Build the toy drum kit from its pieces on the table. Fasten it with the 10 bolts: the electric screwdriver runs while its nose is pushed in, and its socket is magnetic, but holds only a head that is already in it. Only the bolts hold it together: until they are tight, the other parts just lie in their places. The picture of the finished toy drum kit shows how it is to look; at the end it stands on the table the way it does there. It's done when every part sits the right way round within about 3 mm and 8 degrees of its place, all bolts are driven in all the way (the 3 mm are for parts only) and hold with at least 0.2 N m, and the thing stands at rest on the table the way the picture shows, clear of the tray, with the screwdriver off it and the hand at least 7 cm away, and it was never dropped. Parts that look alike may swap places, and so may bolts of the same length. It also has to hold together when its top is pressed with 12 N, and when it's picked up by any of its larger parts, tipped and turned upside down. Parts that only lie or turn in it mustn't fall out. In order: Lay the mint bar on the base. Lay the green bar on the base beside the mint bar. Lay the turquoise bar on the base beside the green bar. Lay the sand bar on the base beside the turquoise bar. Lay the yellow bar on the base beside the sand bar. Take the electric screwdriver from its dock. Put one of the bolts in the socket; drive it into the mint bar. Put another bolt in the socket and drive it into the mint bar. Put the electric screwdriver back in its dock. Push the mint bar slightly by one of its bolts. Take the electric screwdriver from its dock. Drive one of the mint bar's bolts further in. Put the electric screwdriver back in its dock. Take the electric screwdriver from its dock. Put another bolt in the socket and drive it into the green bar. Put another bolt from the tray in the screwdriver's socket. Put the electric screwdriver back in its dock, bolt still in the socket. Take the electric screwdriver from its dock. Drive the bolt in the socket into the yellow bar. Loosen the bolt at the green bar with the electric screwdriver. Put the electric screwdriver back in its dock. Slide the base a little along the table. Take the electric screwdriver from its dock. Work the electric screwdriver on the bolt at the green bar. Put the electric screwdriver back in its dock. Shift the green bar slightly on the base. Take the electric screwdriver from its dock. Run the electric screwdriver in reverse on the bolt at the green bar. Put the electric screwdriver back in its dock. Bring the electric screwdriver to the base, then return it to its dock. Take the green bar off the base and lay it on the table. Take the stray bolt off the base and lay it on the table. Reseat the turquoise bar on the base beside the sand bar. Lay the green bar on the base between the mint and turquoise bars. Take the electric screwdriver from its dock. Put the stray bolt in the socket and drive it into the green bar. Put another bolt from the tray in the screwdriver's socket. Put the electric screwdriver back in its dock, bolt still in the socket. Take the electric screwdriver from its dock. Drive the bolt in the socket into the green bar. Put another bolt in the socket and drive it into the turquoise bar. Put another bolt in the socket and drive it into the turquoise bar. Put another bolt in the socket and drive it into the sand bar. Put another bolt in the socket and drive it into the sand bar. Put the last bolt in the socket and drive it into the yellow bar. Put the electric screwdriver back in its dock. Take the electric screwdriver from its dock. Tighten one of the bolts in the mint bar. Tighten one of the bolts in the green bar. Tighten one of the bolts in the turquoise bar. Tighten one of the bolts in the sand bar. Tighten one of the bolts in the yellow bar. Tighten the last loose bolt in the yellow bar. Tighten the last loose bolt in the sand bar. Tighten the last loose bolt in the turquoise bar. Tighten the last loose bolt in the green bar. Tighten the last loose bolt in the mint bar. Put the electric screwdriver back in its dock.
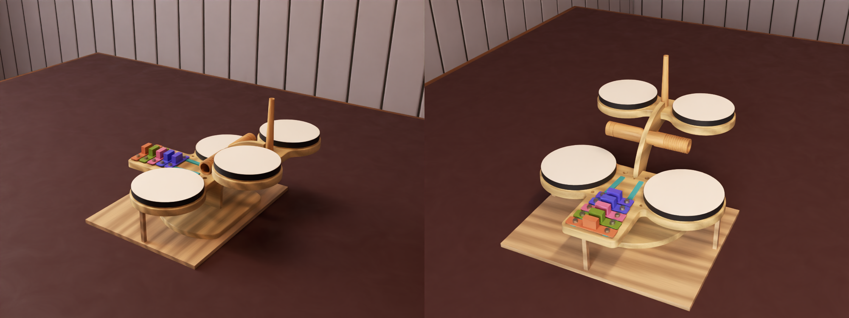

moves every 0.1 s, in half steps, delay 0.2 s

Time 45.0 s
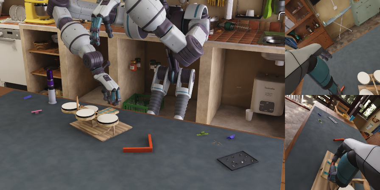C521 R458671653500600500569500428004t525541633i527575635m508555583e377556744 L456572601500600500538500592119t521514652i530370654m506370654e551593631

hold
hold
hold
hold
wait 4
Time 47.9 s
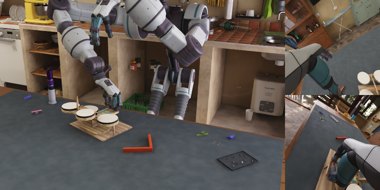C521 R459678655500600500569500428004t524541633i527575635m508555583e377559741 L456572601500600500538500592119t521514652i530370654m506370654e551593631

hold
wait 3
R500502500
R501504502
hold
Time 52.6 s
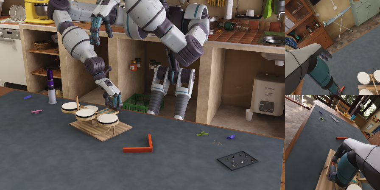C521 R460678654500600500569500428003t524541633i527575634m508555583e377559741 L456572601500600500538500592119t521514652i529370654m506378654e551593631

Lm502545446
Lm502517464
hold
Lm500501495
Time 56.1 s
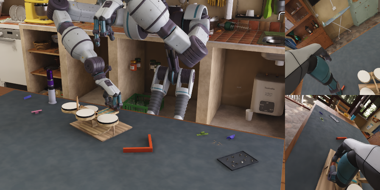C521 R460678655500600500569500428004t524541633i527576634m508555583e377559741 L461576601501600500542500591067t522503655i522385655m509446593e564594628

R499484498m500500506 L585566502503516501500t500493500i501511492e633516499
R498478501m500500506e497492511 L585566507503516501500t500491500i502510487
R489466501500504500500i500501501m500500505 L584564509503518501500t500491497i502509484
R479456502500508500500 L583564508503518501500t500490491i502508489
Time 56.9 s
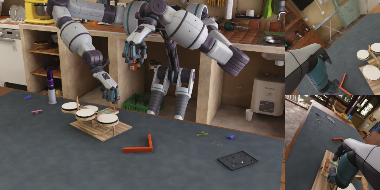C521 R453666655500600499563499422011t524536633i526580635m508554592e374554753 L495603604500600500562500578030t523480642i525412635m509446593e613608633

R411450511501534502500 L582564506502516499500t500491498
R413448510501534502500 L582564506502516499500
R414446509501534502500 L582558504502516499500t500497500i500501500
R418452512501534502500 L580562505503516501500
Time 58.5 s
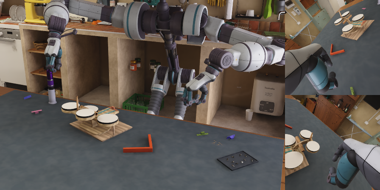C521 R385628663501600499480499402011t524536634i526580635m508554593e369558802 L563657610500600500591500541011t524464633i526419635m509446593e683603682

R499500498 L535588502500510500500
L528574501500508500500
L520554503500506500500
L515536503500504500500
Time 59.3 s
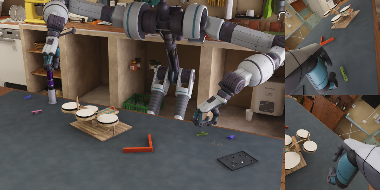C521 R384627663500600500479500402011t524536634i526580635m508554593e369558801 L574682611500600500595500531011t524464633i526419635m509446593e685603686

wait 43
L500502500
L499510503
L498518508
L493532517
L492540523
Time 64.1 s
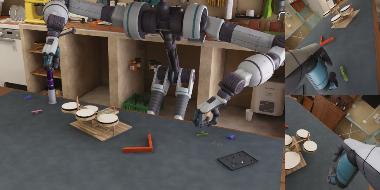C521 R384627663500600500479500402011t524536634i526580635m508554593e369558801 L574684612500600500595500531011t524464633i526419635m509446593e685604686

L495542521500498500500
L500536516
L501530511
L500522504
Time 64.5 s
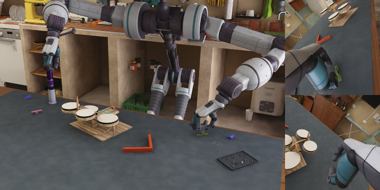C521 R384627663500600500479500402011t524536634i526580635m508554593e369558801 L573691615500600500595500532011t524464633i526419635m509446593e685606687

L500514500
L499508498
hold
L500502500
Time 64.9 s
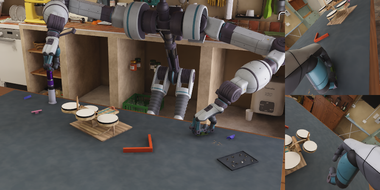C521 R384627663500600500479500402011t524536634i526580635m508554593e369558801 L573695616500600500595500532011t524464633i526419635m509446593e685608687

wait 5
Lt500498500i500502500
L500498500t500497499i500502499m500500499
Lt500497499i500502499m500500496
L500498500i500502499
Lm500500496
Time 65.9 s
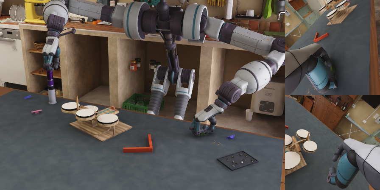C521 R384627663500600500479500402011t524536634i526580635m508554593e369558801 L573695616500600500595500532008t524462633i526421635m509446592e685608687

Lt500499500m500500496
Lt500499500m500500496
Lt500498500i500501500m500500496
hold
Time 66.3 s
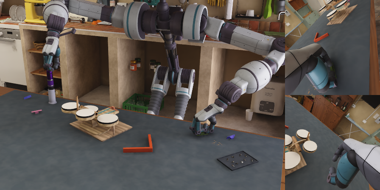C521 R384627663500600500479500402011t524536634i526580635m508554593e369558801 L573695616500600500595500532006t524461632i526422634m509446587e685607687

Li500501500
Li500501500
Lt500499500
L503500501t500498500i500501500
hold
L503502501i500502500
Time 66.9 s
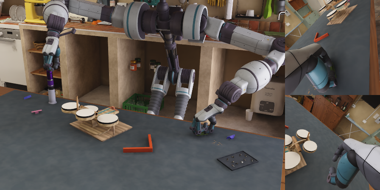C521 R384627663500600500479500402011t524536634i526580635m508554593e369558801 L573695616500600500595500531004t524459633i526423634m509446583e685607687

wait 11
Li500502499
L500498500
L500494500
L496482502500502500500
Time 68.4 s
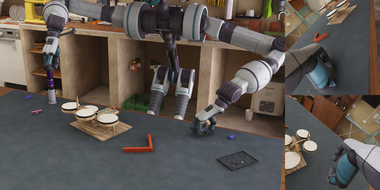C521 R384627663500600500479500402011t524536634i526580635m508554593e369558801 L574695616500600500595500532003t524458633i526424635m509446583e685607687

L493466504t500498499
L486448508500504500500
L480432509500508500500
L471422509500510500500
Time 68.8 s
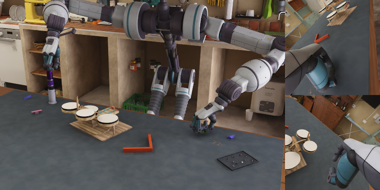C521 R384627663500600500479500402011t524536634i526580635m508554593e369558801 L573690617500600500595500531003t524459633i526424635m509446583e686605687

L461416512500512500500
L446426518502516499500
L433444520502518499500
L421468522502520499500
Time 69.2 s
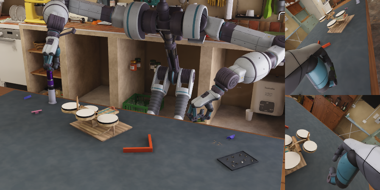C521 R384627663500600500479500402011t524536634i526580635m508554593e369557801 L564672620500600500598500521003t524458633i526424635m509446583e684605684

L410486523500522500500e441572450
L404496524501524502500
L404500524501524502500
L406500528500522500500
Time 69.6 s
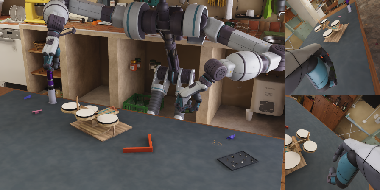C521 R384627663500600500479500402011t524536634i526580635m508554593e369557801 L549668624500600500600500508003t524458633i526424635m509446583e672620674

L402498532500524500500
L397500532500524500500
L392504531500526500500e400548445
L392504528500524500500
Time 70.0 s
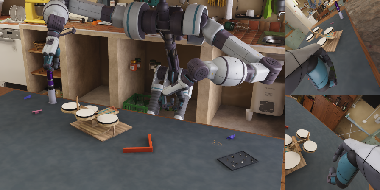C521 R384627663500600500479500402011t524536634i526580635m508554593e369557801 L529668630500600500600500490003t524458633i526424635m509446583e655633663

L400500529500524500500
L407500529500522500500
L414498530500522500500
L411498529501524502500
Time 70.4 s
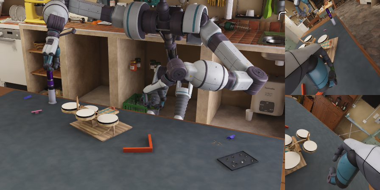C521 R384627663500600500479500402011t524536634i526580635m508554593e369557801 L507668636501600500596499473003t524458633i526424635m509446583e633641653

L402496529499524503500
L396498531498524501500
L393496532500526500500
L397500532500524500500e388502476
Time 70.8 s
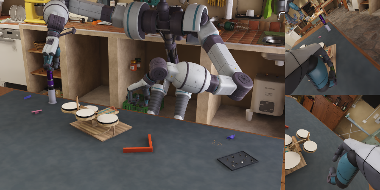C521 R384627663500600500479500402011t524536634i526580635m508554593e369557801 L487668642500600500590500457003t524458633i526424635m509446583e612645647

L403504531500522500500
L417508526498520501500
L432510521499518503500
L449512516499514503500
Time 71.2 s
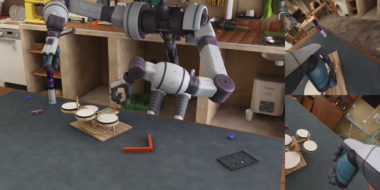C521 R384627663500600500479500402011t524536634i526580635m508554593e369558801 L464669649501600500580499440003t524458633i526424635m509446583e589645643

L469514510500508500500
L484512504500504500500
L495506503
hold
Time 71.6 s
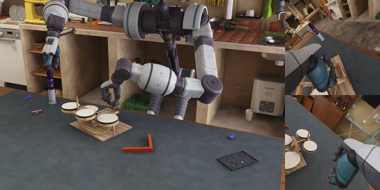C521 R384627663500600500479500402011t524536634i526580635m508554593e369558801 L457671652501600500576499435003t524458633i526424635m509446583e580646644

L500500500
hold
hold
hold
hold
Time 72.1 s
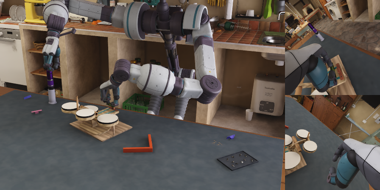C521 R384627663500600500479500402011t524536634i526580635m508554593e369558801 L456672652500600500576500435003t524458633i526424635m509446583e580646644

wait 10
Lt501498500
hold
hold
hold
Lt500498499i500502500
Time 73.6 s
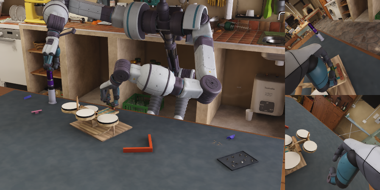C521 R384627663500600500479500402011t524536634i526580635m508554593e369558801 L456672652500600500576500435003t525458633i526424635m509446583e580646644

hold
hold
Li500503499
hold
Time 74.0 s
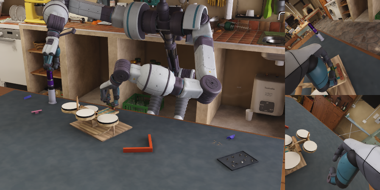C521 R384627663500600500479500402011t524536634i526580635m508554593e369558801 L456672652500600500576500435003t525458633i526424635m509446583e580646644

hold
hold
hold
L500502500
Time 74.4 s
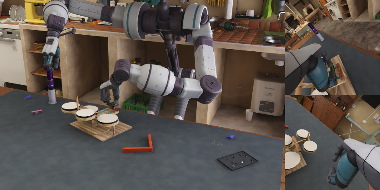C521 R384627663500600500479500402011t524536634i526580635m508554593e369558801 L456672652500600500576500435003t525458633i526424635m509446583e580646644

L500506500
L500514500
L501520502
L501522502
L502520499
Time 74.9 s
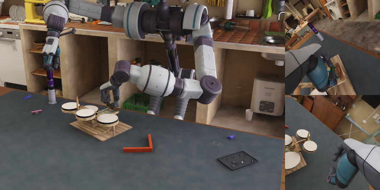C521 R384627663500600500479500402011t524536634i526580635m508554593e369558801 L456674652500600500576500435003t525458633i526424635m509446583e581648645

L501514497
L499510498
hold
hold
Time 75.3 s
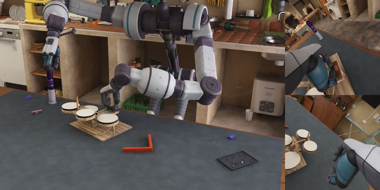C521 R384627663500600500479500402011t524536634i526580635m508554593e369558801 L457678652500600500576500435003t525458633i526424635m509446583e581649646

Lt500498499
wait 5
L500502500
L500504500
hold
L500504500
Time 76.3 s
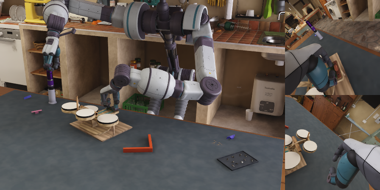C521 R384627663500600500479500402011t524536634i526580635m508554593e369558801 L456678652500600500576500435002t525458633i527425635m509446583e581649646

hold
hold
hold
hold
hold
hold
hold
hold
hold
hold
hold
hold
hold
hold
Li500502499
hold
hold
hold
hold
hold
Lt500498500
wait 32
R498500501
R495498503
R489498506
R486496508501502502500
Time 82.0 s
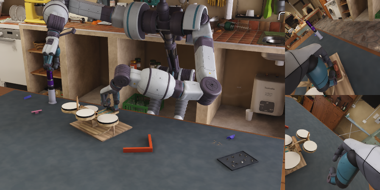C521 R383627663500600500479500402011t524536634i526580635m508554593e369558802 L456678652500600500576500435002t524458633i527425635m509446583e581649646

R482496512499504503500e502500512
R478494514499504503500
R473492517
R468492521501504502500e502510521
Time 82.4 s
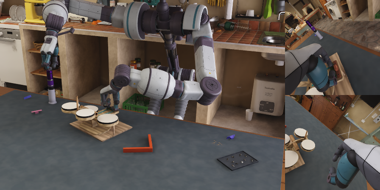C521 R380626665498600499477499403011t524536634i526580635m508554593e369559805 L456678652500600500576500435002t524458633i527425635m509446583e581649646

R467492522
R465492523500504504500e502512526
R462494527500504504500
R462492527501506502500e503516528 Li500502500
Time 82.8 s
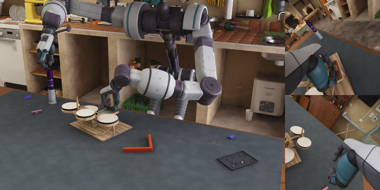C521 R373624670497600499475499403011t524536634i526580635m508554593e370562810 L457678652500600500576500435002t524458633i527425635m509446583e581649646

R463496529501506502500
R463494529e503522528
R464498531501502502500 Lt500497499
R466500530501504502500e504526525
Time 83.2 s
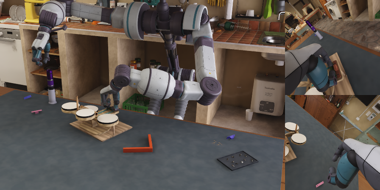C521 R365623676495600499471498404011t524536634i526580636m508554593e370567816 L457678652500600500576500435001t524458633i527426635m509446583e581649646

R469506528 Li500502499
R472502524500502500500
R474506523e502536517
R479508520501500497500
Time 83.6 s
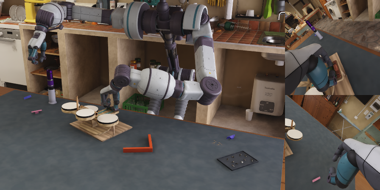C521 R358623682495600499469498405011t524536634i526580636m508554593e371575822 L457678652500600500576500435001t524457633i527425635m509446583e581649646

R483508516e502536508
R487514514e500548504
R490512507501498497500e500548500 Le500500496
R494510501501496497500e500544496
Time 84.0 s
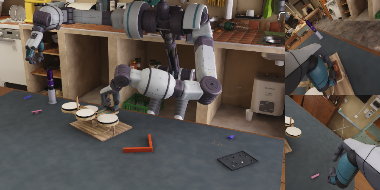C521 R355626685497600500469499405011t524536634i526580636m508554593e372584824 L456678652500600500576500435001t524457633i527426635m509446583e581650646

R498516496501494497500e499550489
R503530494503492496500e498564483
R504516486500490496500e499556480
R508512485501490497500e499544480
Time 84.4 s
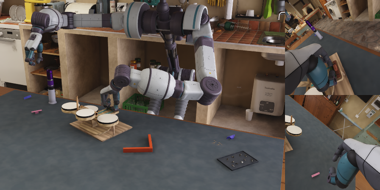C521 R354628686498600500472499404011t524536634i526580636m508554593e372593823 L457678652500600500576500435001t524457633i527426635m509446583e581649645

R510510485501492497500
R516510483501492497500
R514504479500492500500
R516506478500490500500
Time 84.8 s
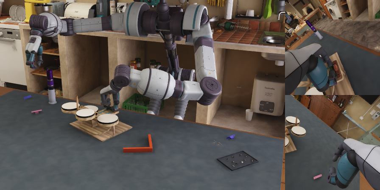C521 R356630682501600500480500402011t524536634i526580636m508554593e371601818 L457678652500600500576500435001t524457633i527426635m509446583e581649645

R516504475500490500500
R516502475500490500500e498524471
R516500475500492500500
R517498477500492500500
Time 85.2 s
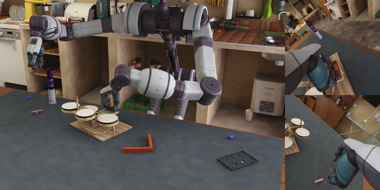C521 R359631677500600500486500401011t524536634i526580636m508554593e371608811 L456678652500600500576500435001t524457633i527426635m509446583e581649645

R516500480500492500500e498514476
R515498481500492500500
R514496484500494500500
R512498484500494500500
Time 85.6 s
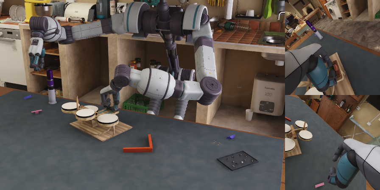C521 R363630673500600500492500400011t524536634i526580636m508554593e371611806 L456678652500600500576500435001t524457633i527426635m509446583e581649645

R510496488498496501500e499502489
R509500491500496500500
R504498495
R503500496
